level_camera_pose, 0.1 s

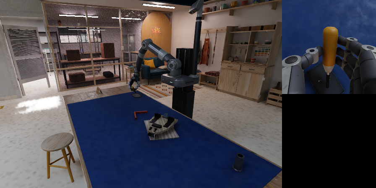R -103 561 1811, -18 75 -63, -97 -3 24, 28, tips 0 -26 174, 30 26 178, 0 26 178, -30 26 178. Base. Camera 690, -1 33 94, 100 2 0
R474640703482575437403497524028t500500500i500500500m500500500r500500500 B500500500

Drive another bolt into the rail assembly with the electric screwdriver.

R472636692483571431402497521013t500524490i500487496m500486495r500487495
